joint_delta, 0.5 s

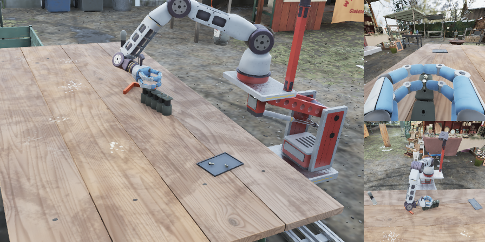R joints 21 65 79 50 105 -63, 817 -3 884, -34 93 -14, 94 34 0, 0, tips 18 -7 129, 18 5 129, -18 11 131, -18 -11 130. Torso joints 380. Base. Camera 1531 1578 1544, -43 -79 -44, -89 44 7

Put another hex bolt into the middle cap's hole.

R499507498500496496500t500502499i500496498m500494497r500506496
